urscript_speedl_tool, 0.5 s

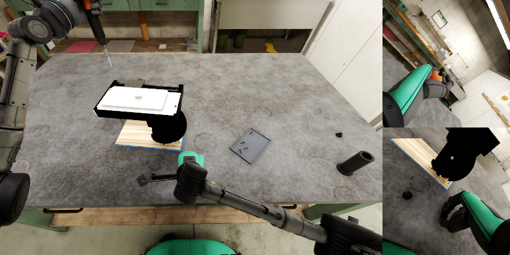R -18 512 226, 0 100 0, -1 0 100, 18, tips 16 31 124, 24 63 125, 6 64 125, -10 41 63, -22 39 57. L -216 91 548, 86 -7 51, 52 8 -85, 0, tips 36 -64 103, 20 -36 70, 6 -35 70, -9 -32 64, -22 -32 59. Base. Camera 531, 0 77 64, 100 0 0

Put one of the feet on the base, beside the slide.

speedl(in_tool([0.000, -0.001, -0.056, 0.00, 0.00, 0.00]), a=5) # right
rq_move(218) # right
set_thumb([0.000, 0.000, 0.000]) # right
set_index([0.000, 0.000, 0.000]) # right
set_middle([0.000, 0.000, 0.000]) # right
set_ring([0.000, 0.000, 0.000]) # right
set_little([0.000, 0.000, 0.000]) # right
speedl(in_tool([0.000, 0.000, 0.000, 0.00, 0.00, 0.00]), a=5) # left
rq_move(255) # left
set_thumb([0.000, 0.000, 0.000]) # left
set_index([0.000, 0.000, 0.000]) # left
set_middle([0.000, 0.000, 0.000]) # left
set_ring([0.000, 0.000, 0.000]) # left
set_little([-0.001, 0.000, 0.002]) # left
set_base([0.000, 0.000, 0.000])
